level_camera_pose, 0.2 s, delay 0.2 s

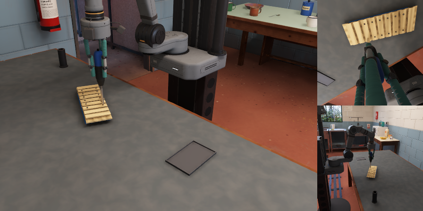R -216 435 1028, 0 100 0, -77 0 64, 34. Base. Camera 612, 1 49 87, 100 -1 0
R446609507500600500423500564034 B500500500

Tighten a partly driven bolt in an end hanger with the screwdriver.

R446610507500600500423500564020
